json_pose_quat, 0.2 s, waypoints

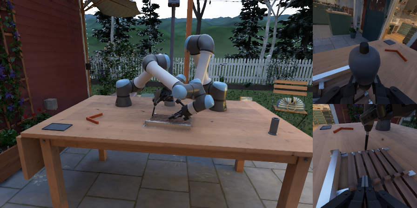R 440 32 47, -32 -79 -53, -93 37 0, 0. L 378 -79 148, 65 -60 -46, -60 -78 18, 29. Camera 1563 51 470, -95 -11 -28, -12 99 1
{"right": {"position": [0.440, 0.032, 0.047], "rotation": [0.403, 0.489, -0.724, 0.270], "gripper": 0.000}, "left": {"position": [0.378, -0.079, 0.148], "rotation": [0.238, 0.823, -0.231, 0.461], "gripper": 0.029}}

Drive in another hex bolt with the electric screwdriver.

{"right": {"position": [0.439, 0.032, 0.043], "rotation": [0.403, 0.487, -0.728, 0.267]}, "left": {"position": [0.378, -0.079, 0.149], "gripper": 0.000}}
